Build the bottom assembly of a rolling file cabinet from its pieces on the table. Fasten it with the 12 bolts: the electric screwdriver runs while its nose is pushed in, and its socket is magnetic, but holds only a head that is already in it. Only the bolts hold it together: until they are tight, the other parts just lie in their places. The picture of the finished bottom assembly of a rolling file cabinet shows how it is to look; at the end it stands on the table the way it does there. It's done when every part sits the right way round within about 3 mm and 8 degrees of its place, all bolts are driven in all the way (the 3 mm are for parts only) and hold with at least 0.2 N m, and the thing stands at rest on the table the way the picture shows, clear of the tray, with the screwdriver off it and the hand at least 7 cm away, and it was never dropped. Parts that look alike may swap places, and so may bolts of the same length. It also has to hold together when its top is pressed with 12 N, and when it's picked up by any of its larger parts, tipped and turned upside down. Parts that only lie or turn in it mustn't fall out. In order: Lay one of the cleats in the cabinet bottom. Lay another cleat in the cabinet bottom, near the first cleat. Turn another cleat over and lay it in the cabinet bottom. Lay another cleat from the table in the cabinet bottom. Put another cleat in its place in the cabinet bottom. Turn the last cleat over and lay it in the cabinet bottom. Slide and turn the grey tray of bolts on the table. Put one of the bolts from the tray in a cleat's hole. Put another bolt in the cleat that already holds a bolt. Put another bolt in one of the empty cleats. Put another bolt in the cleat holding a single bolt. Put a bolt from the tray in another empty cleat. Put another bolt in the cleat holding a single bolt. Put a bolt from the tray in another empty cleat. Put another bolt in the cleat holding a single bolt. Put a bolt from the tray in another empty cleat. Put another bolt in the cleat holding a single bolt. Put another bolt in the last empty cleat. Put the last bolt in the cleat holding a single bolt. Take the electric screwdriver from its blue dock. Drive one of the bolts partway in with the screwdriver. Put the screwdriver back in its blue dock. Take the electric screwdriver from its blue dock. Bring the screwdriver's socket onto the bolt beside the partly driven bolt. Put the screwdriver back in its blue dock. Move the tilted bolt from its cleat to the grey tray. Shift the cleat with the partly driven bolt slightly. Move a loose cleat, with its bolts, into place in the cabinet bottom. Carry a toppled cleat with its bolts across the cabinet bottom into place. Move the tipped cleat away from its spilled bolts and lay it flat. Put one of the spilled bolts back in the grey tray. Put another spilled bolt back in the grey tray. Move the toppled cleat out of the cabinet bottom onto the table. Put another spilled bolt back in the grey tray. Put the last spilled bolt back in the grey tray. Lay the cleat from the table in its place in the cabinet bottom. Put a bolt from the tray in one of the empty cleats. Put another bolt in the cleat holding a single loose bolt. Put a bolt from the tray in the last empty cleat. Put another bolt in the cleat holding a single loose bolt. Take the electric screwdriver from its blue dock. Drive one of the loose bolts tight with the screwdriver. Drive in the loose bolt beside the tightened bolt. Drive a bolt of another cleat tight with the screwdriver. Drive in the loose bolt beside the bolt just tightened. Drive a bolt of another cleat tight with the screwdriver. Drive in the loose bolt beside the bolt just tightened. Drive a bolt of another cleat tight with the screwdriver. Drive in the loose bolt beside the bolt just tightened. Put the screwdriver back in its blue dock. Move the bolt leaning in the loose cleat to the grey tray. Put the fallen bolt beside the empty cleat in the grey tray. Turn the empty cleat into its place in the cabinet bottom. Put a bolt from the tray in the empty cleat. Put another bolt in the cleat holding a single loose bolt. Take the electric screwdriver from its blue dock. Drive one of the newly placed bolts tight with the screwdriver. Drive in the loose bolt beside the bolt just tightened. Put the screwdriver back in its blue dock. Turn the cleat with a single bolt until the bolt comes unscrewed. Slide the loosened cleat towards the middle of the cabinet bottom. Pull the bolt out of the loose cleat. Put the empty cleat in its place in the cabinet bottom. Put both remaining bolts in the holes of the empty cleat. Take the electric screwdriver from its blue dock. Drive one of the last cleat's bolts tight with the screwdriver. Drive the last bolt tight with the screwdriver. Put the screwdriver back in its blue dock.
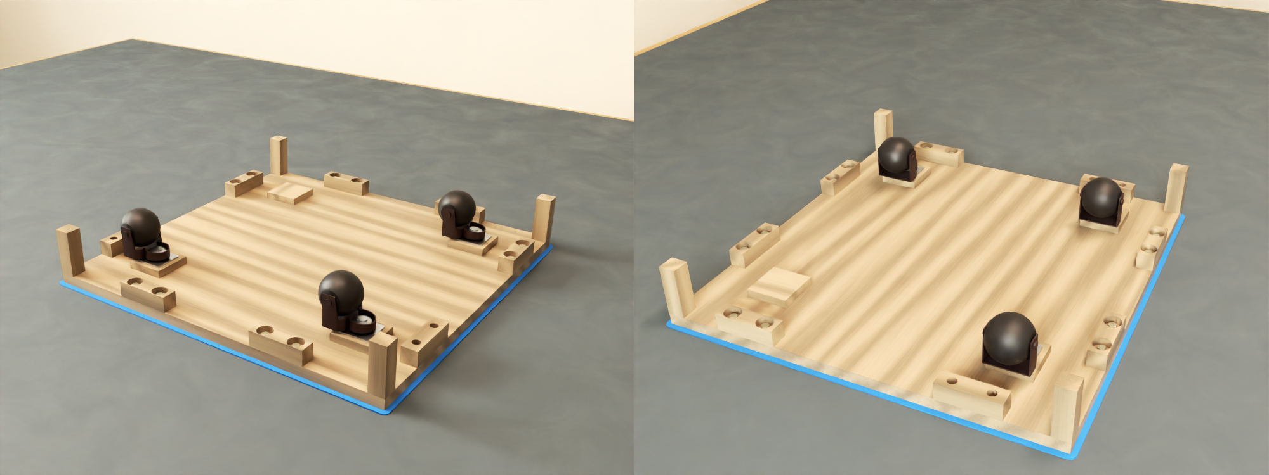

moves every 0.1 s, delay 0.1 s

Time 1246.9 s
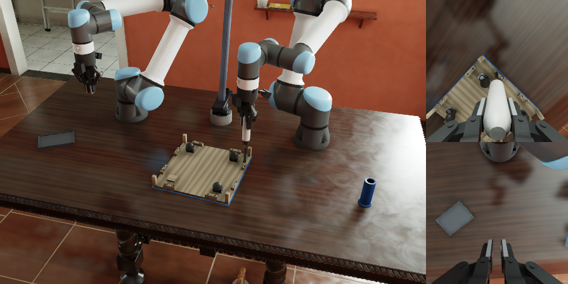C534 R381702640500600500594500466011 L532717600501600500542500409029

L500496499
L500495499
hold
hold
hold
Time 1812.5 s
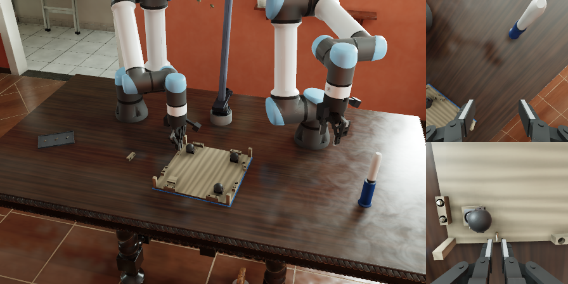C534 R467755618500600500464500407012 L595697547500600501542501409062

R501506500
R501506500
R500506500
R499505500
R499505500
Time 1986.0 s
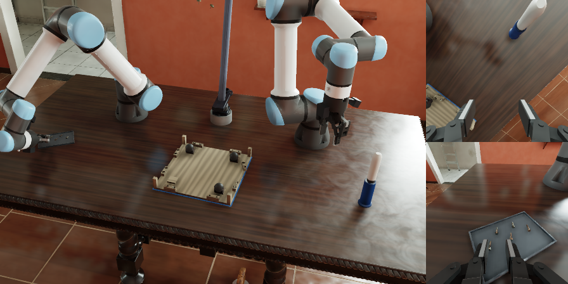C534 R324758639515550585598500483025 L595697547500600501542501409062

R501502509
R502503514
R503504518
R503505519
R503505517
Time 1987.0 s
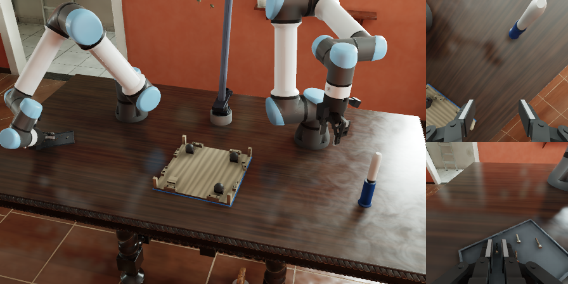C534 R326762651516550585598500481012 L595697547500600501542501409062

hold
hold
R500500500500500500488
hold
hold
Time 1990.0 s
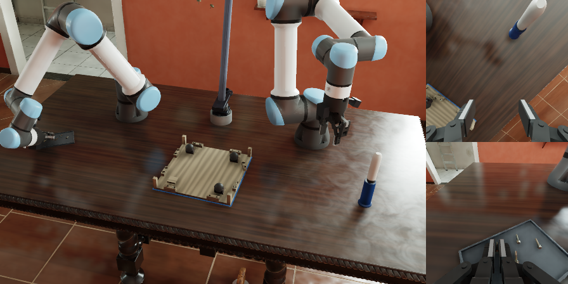C534 R326761650515551585598500482006 L595697547500600501542501409062

R519487491494493501500
R527486488491491501500
R534487484488489501500
R539490483487488500500
R541491482487487499500
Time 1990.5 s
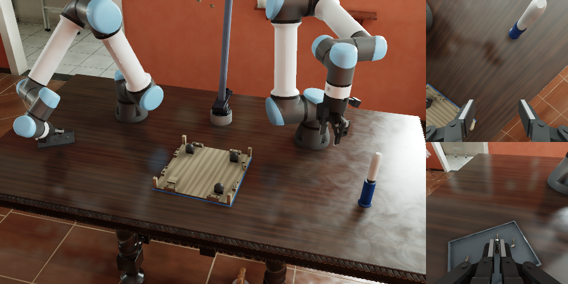C534 R340754644501564577600500498006 L595697547501600501542501409062

R540492481486487499500
R541491480486486498500
R541492481486487497500
R540493481486487496500
R540494481486487496500
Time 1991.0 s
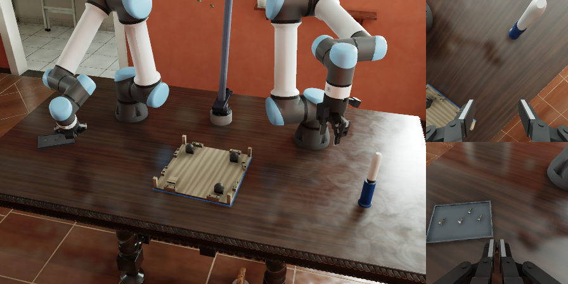C534 R362750633486581557597501524006 L595697547501600501542501409062

R540495481487487495500
R541496481487487494500
R542497481487487493500
R542498482487487493500
R543498481487486492500
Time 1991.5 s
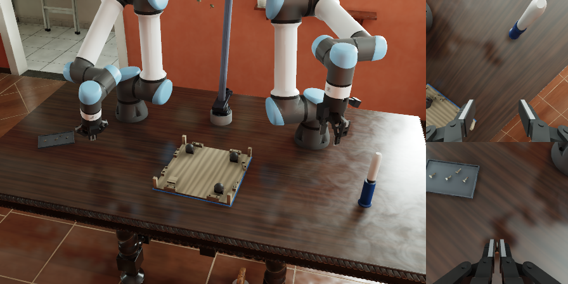C534 R384747623482593532588501547006 L595697547500600501542501409062

R543498480488486491500
R543498480489487491500
R543500481489487490500
R543501481489487490500
R544502480490487489500
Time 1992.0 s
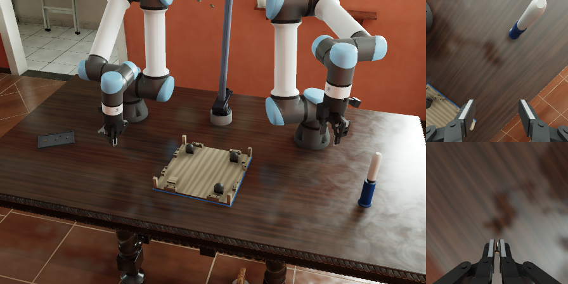C534 R408746613491599509573501568006 L595697547500600501542501409062

R544503480491487489500
R542504480491486488500
R542505480491486487500
R543506481492487487500
R544506482493487487500
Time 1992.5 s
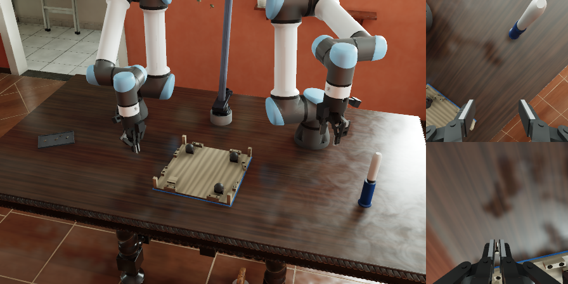C534 R431748602511599493553500585006 L595697547501600501542501409062

R542506483493487487500
R537506484494488488500
R530504486496491490500
R522503490497493492500
R513502494498496494500
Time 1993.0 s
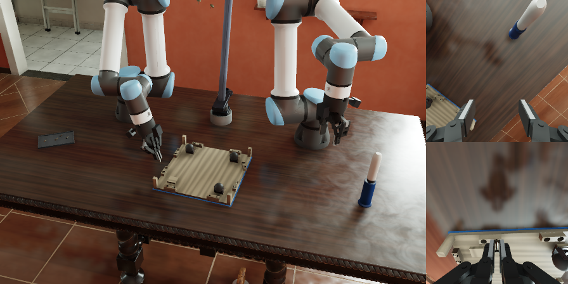C534 R451751594531594488534501594006 L595697547501600501542500409062

R506501497
R501500498500499499500
hold
R500501500
hold
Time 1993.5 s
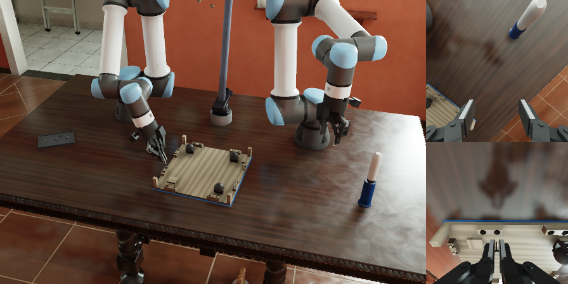C534 R453751593535593488531501595006 L595697547500600501542501409062

hold
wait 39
R500501500
R500504500
R500506500
R500506500
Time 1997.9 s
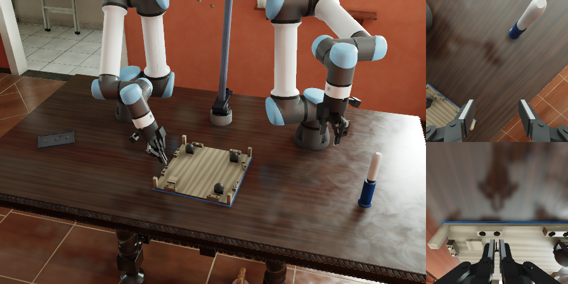C534 R453753593535593488531500595006 L595697547500600501542501409062

R500505500
R500505500
R500506500
R500506500
R500506500
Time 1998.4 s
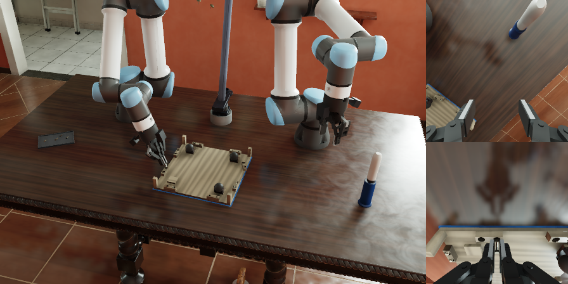C534 R453756593535593488531500595006 L595697547500600501542501409062

R500505500
R500505500
R500505500
R500504500
hold
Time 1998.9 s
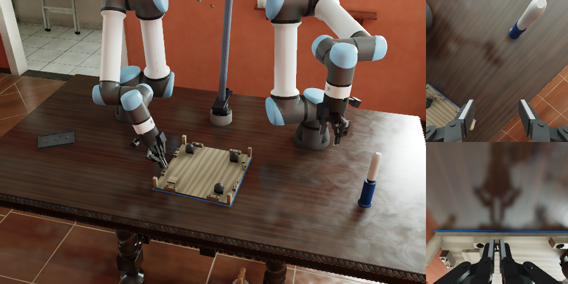C534 R453758593535593488531501595006 L595697547500600501542501409062

hold
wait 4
R500500500500500500514
R500500500500500500505
hold
hold
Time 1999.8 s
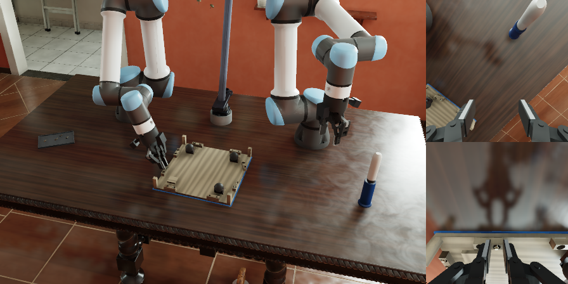C534 R453758593535593488531501595011 L595697547500600501542501409062

hold
hold
hold
hold
hold
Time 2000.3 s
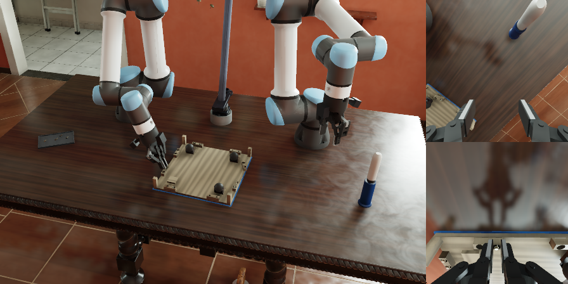C534 R453758593535593488531501595011 L595697547500600501542501409062

hold
hold
hold
hold
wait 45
R500498500
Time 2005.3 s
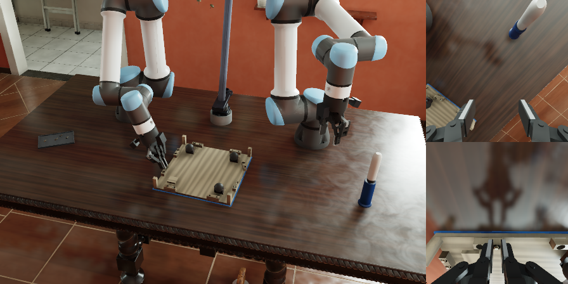C534 R453758593535593488531501595011 L595697547500600501542501409062

R500495500500501500500
R500488500501502501500
R498481500501503503500
R493475502502506506500
R486473505504509508515
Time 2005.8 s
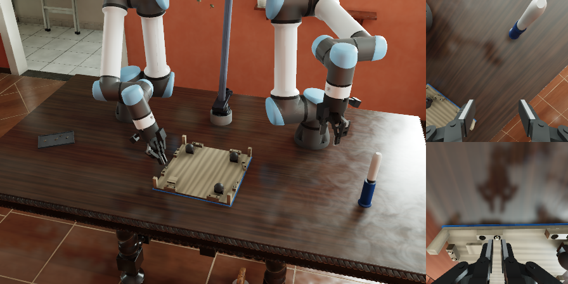C534 R452751593530594487537501593011 L595697547500600501542501409062

R478476507505511510500
R470482510506512512500
R463490514507513512500
R458496516508514512500
R455500517509514512500
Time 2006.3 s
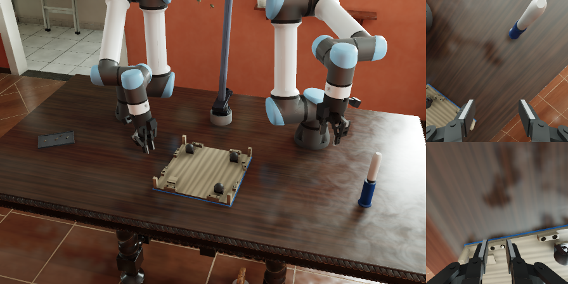C534 R435742599509599493557500582026 L595697547500600501542501409062

R454501517509514512500
R453500517510513512500
R453500517510513511500
R453499518511514511500
R455499519511514510500
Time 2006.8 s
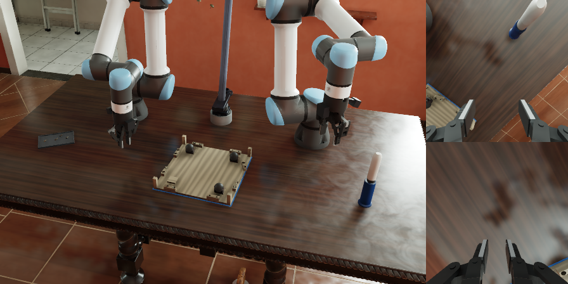C534 R410742609491599511576500565026 L595697547500600501542501409062

R456500518512514509500
R455501517512514509500
R454500518513513508500
R454500519513513508500
R455501519513513507500
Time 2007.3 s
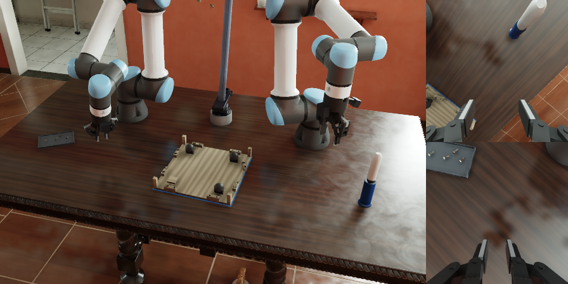C534 R386742619483592535590500544026 L595697547500600501542501409062

R454500518514514506500
R454500518514514505500
R454501518514514505500
R456500518514513504500
R457500518515513503500
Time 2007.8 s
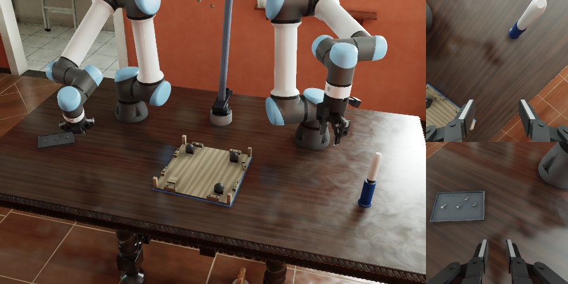C534 R362742629488580559598500519026 L595697547500600501542501409062

R460502518515513503500
R462506518515514502500
R468514515515513501500
R474522512515513500500
R482527508513512500500
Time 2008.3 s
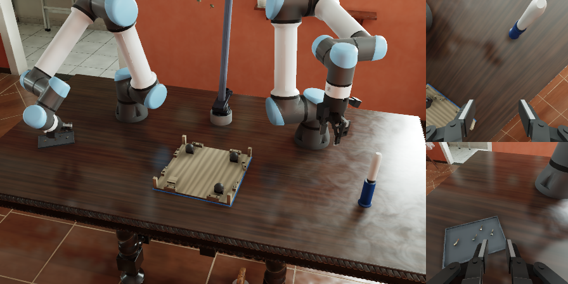C534 R344747637504561579600500494026 L595697547500600501542501409062

R489528505511510499500
R495523502508507499500
R497515501505505500500
R499507500
R500503500
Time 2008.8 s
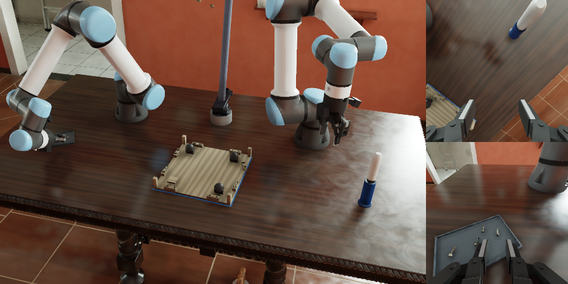C534 R341757639515550585598501482026 L595697547500600501542501409062

hold
hold
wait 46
R500500500500500499485
R500500502
R501501506
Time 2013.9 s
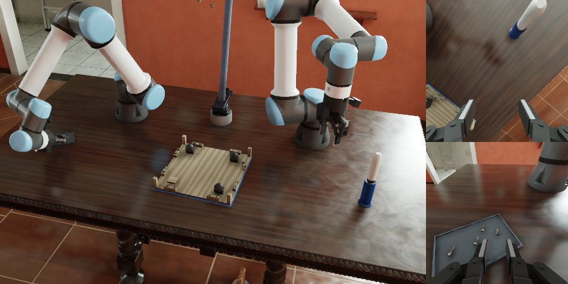C534 R341757639515550585598500482013 L595697547500600501542501409062

R503502511
R504504517
R503505519
R503506518
R502507513
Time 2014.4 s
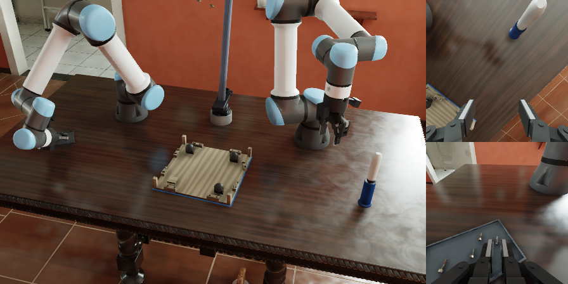C534 R342759646516550585598500482011 L595697547500600501542501409062

R502507508
R501506503
R500504501
hold
R500501500
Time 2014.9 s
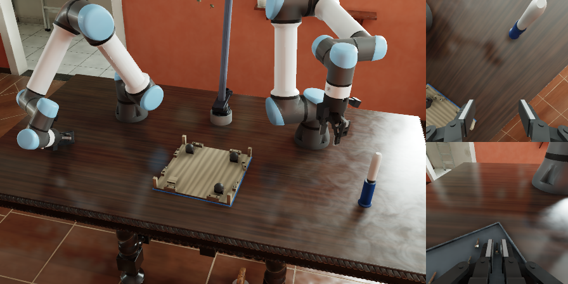C534 R343762650516550585598500482011 L595697547500600501542501409062

hold
hold
R500500500500501500489
hold
hold
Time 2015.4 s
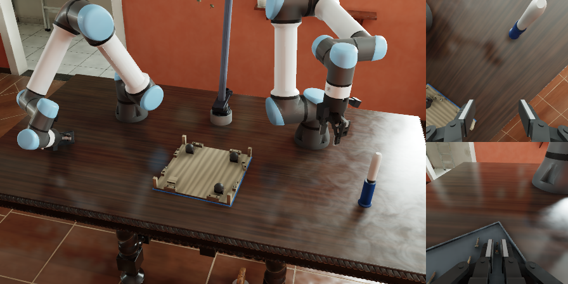C534 R343763649516550585598500481006 L595697547500600501542501409062

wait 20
R500499500
R500497500
R501495500
R505492498499498501500
R509489495497496501500
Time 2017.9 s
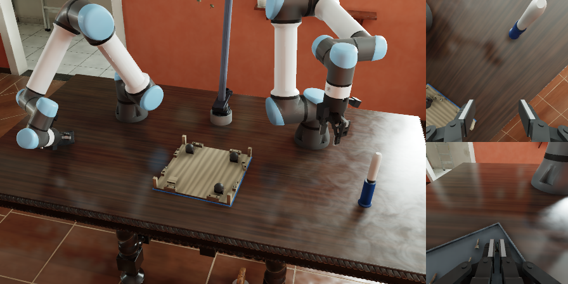C534 R343761649516551585598500482006 L595697547500600501542501409062

R515487490494494501500
R522487486491492501500
R528487484488489501500
R531489482487487500500
R532490480486486499500
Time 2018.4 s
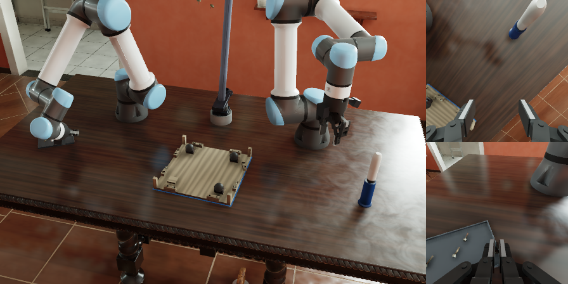C534 R355754643502563577600500497006 L595697547501600501542501409062

R533491479486487499500
R534491480486487498500
R534491480486487497500
R534492479486487497500
R535493479486487496500
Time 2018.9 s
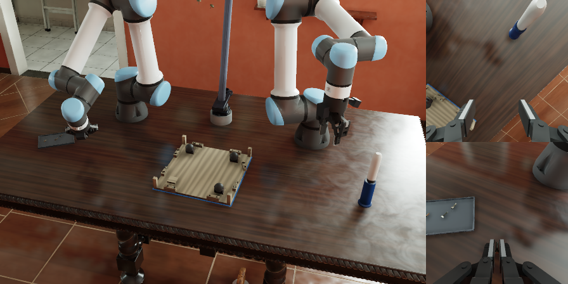C534 R371750632487579560598500521006 L595697547501600501542501409062

R536495479487487495500
R536496479487487494500
R536498480487486493500
R536498479487486493500
R535498479488487493500
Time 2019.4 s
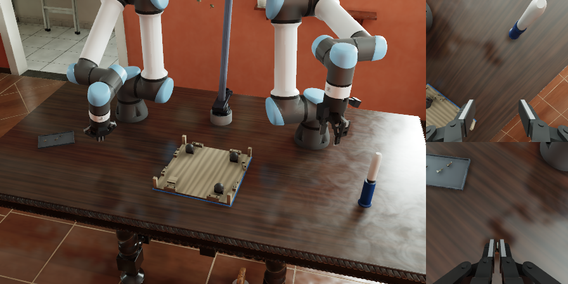C534 R392747620482593533588500547006 L595697547500600501542501409062

R535499480488487492500
R535499480488487491500
R535500479489487490500
R535501479490487490500
R536501479490486489500
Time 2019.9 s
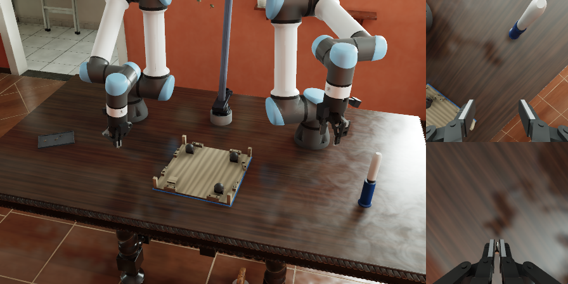C534 R411746609491599509574500567006 L595697547500600501542501409062

R535503480490486489500
R535505479491487488500
R536506479491487488500
R537506479492487487500
R537506479493487487500
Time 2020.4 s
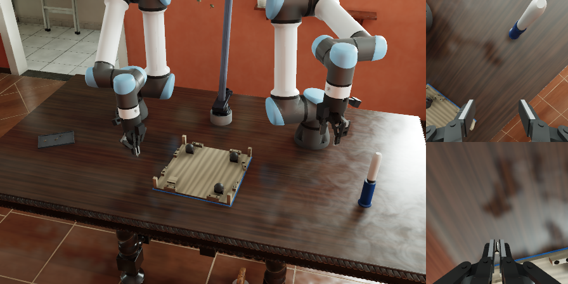C534 R431748598510599493554501584006 L595697547500600501542501409062

R537505479493487487500
R534505482494488488500
R528505485496490489500
R520504489497493492500
R512502492498496495500
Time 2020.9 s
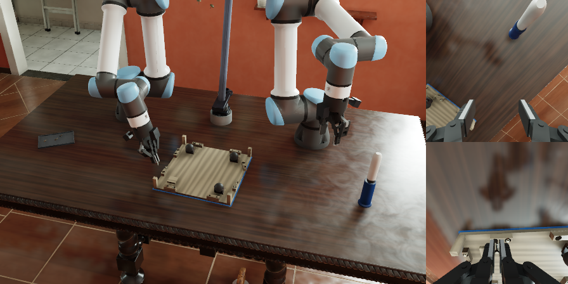C534 R449751588532594488535500594006 L595697547501600501542500409062

R506501495499498497500
hold
hold
hold
hold
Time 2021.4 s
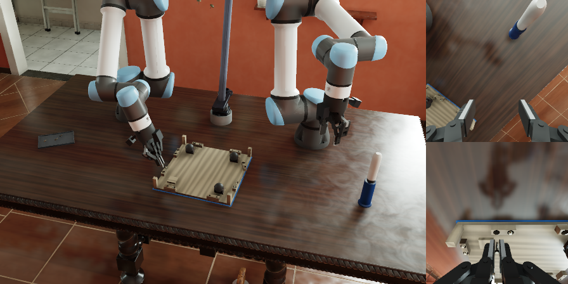C534 R451751586535593488532500595006 L595697547500600501542501409062

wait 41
R500502500
R500505500
R500506499
R500506499
R500506500
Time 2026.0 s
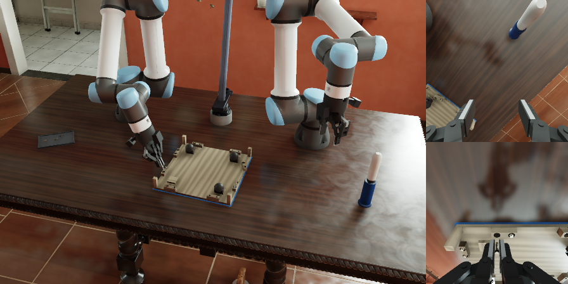C534 R451753586535593488532500595006 L595697547500600501542501409062

R500506500
R500505500
R500505500
R500506500
R500506499
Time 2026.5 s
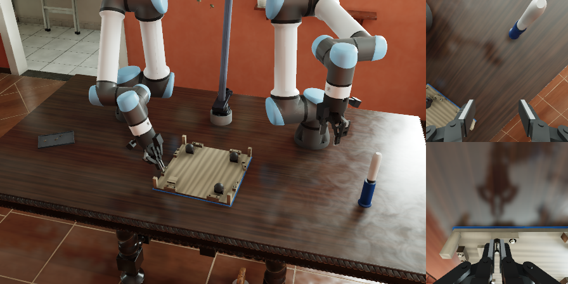C534 R451756586535593488532500595006 L595697547500600501542501409062

R500506499
R501505500
R501504500
R500500500
hold
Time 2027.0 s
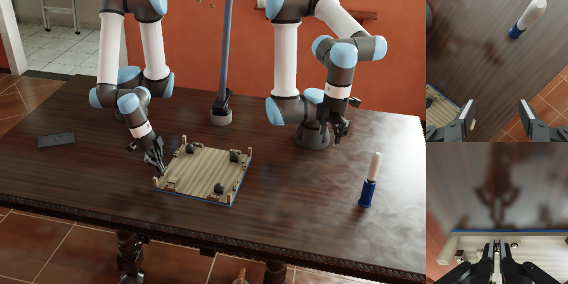C534 R451758586535593488532500595006 L595697547500600501542501409062

hold
hold
hold
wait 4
R500500501
R500501502
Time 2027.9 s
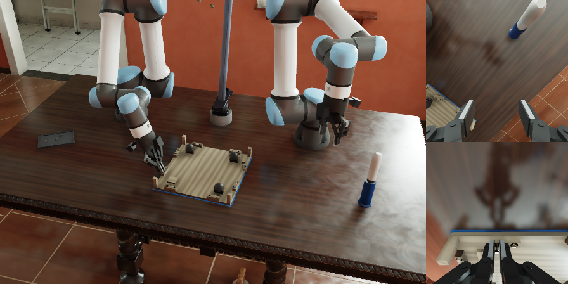C534 R451758586535593488532500595006 L595697547500600501542501409062

hold
R501501500
R501500499
R500500498
hold
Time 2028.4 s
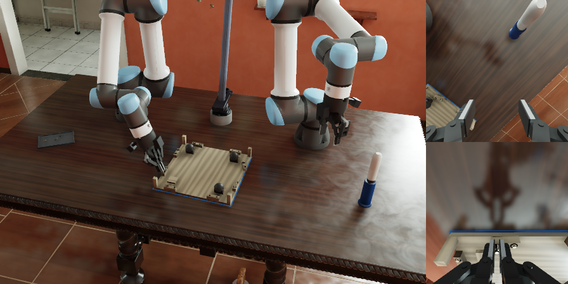C534 R451758586535593488532500595006 L595697547500600501542501409062

R498500499
R498500500
R499500501
hold
R500500501
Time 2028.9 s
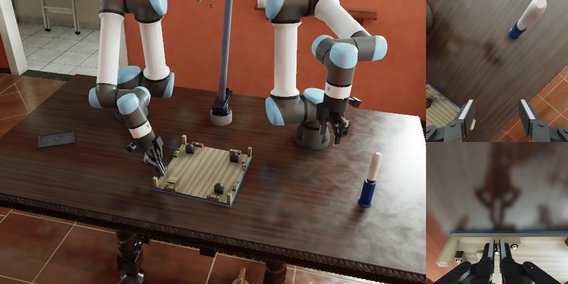C534 R451758586535593488532500595006 L595697547500600501542501409062

R501500501
R501500500
R501501499
hold
R499501500
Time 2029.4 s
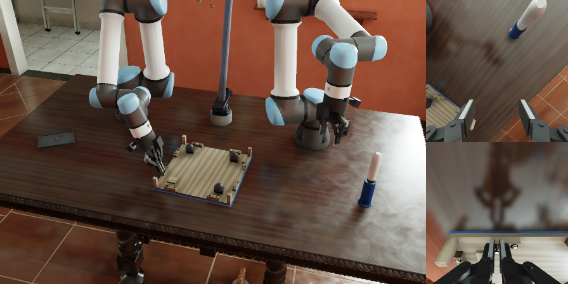C534 R451758586535593488532500595006 L595697547500600501542501409062

hold
hold
hold
hold
hold
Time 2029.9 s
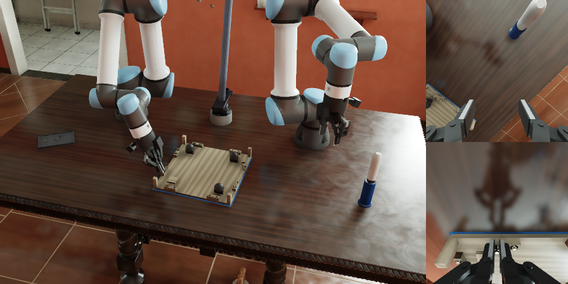C534 R451759586535593488532500595006 L595697547500600501542501409062

hold
hold
hold
R500500500500500500514
R500500500500500500505
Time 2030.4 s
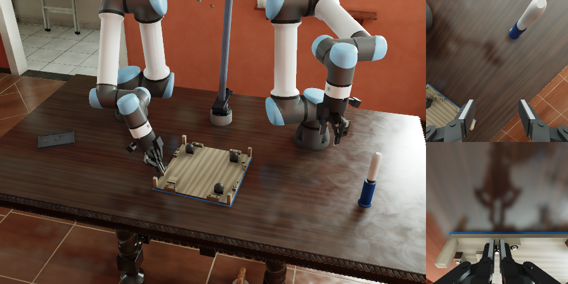C534 R451759586535593488532500595006 L595697547500600501542501409062

hold
hold
hold
hold
hold
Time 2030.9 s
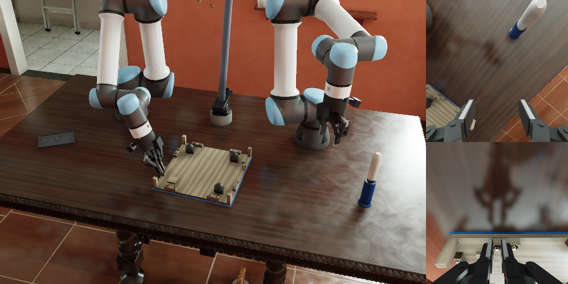C534 R451759586535593488532500595011 L595697547500600501542501409062

hold
hold
hold
hold
hold
